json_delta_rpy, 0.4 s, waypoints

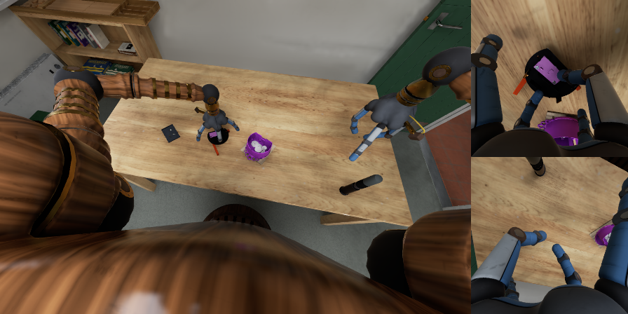R 541 -424 297, 0 1 -100, 43 90 1, 24, tips 0 -22 179, 146 0 157, 0 22 179, -146 0 157. L 584 206 51, -5 -4 -100, 89 46 -7, 48, tips 0 35 177, 119 0 175, 0 -33 177, -119 0 176. Base. Camera 96 10 828, 42 8 -90, 18 -98 0

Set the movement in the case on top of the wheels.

{"right": {"position": {"x": 0.0, "y": -0.1, "z": 0.1}, "rotation": {"roll": -0.1, "pitch": 0.1, "yaw": 0.0}, "grip": 0.13, "thumb": {"thumb_x": 0.0, "thumb_y": 0.1, "thumb_z": 0.3}, "index": {"index_x": 0.1, "index_y": 0.0, "index_z": -0.1}, "middle": {"middle_x": 0.0, "middle_y": -0.1, "middle_z": 0.0}, "ring": {"ring_x": 0.9, "ring_y": 0.0, "ring_z": 0.0}}, "left": {"position": {"x": -0.6, "y": -0.8, "z": 26.7}, "grip": 0.17, "thumb": {"thumb_x": 0.0, "thumb_y": -9.8, "thumb_z": -4.3}, "index": {"index_x": -3.5, "index_y": 0.0, "index_z": 1.7}, "middle": {"middle_x": 0.0, "middle_y": 15.0, "middle_z": -6.9}, "ring": {"ring_x": 3.2, "ring_y": 0.0, "ring_z": 1.3}}, "base": {"forward": 0.0, "left": -0.1, "turn_left": 0.0}}
